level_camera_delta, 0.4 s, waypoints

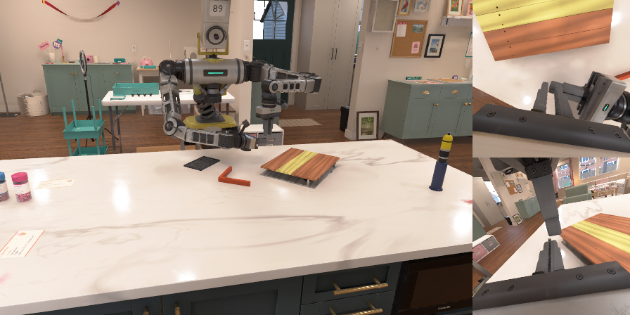R 134 458 1504, 81 15 57, 58 0 -81, 2. L 151 418 1500, 0 100 0, -82 0 -58, 15. Base. Camera 559, 1 34 94, 100 -2 0

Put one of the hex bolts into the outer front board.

R502500502500500500498 L497521506 B500500500
